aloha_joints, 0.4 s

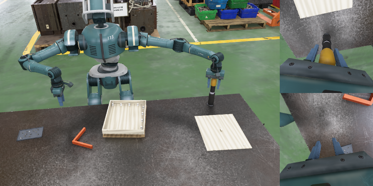R joints 69 62 -73 115 -100 93 -38, 405 -268 154, 0 0 -100, 100 0 0, 39. L joints 46 78 -38 46 -103 91 -61, 347 721 151, -1 0 -100, -42 -91 0, 50. Torso joints 389. Base. Camera 1710 175 1035, -84 3 -55, 7 100 -4
[0.805, 1.355, -0.659, 0.799, -1.794, 1.585, -1.059, 0.46, 1.208, 1.074, -1.278, 2.016, -1.739, 1.622, -0.660, 0.35, 0.389, 0.000, 0.000, 0.000]

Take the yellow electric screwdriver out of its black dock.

[0.804, 1.355, -0.659, 0.802, -1.793, 1.585, -1.057, 0.00, 1.208, 1.074, -1.277, 2.016, -1.738, 1.622, -0.660, 0.35, 0.389, 0.000, 0.000, 0.000]
